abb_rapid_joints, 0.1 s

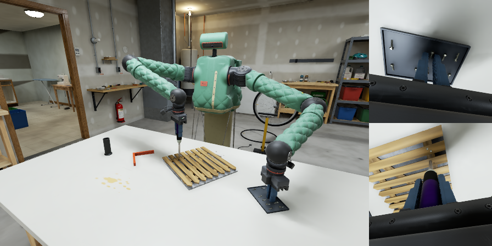R joints 102 21 -113 102 -82 69 -68, 728 55 172, 0 0 -100, -56 -83 0, 30. L joints 61 59 -71 81 -104 81 149, 825 556 16, 0 1 -100, 78 62 0, 10. Torso joints 670. Base. Camera 1536 539 539, -83 -46 -31, -48 88 0
T_ROB_R: MoveAbsJ [102.3,20.6,-112.8,101.9,-82.4,69.5,-68.2], vmax, fine, tool0;
T_ROB_R: g_MoveTo 29.7;
T_ROB_L: MoveAbsJ [60.7,59.4,-71.3,81.4,-104.1,80.6,149.3], vmax, fine, tool0;
T_ROB_L: g_MoveTo 10.2;
Set_torso [669.8];
Set_base [0.0,0.0,0.0];

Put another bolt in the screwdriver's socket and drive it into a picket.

T_ROB_R: MoveAbsJ [102.3,20.7,-112.8,102.0,-82.5,69.3,-68.1], vmax, fine, tool0;
T_ROB_R: g_MoveTo 19.4;
T_ROB_L: MoveAbsJ [60.7,59.4,-71.3,81.3,-104.1,80.6,149.3], vmax, fine, tool0;
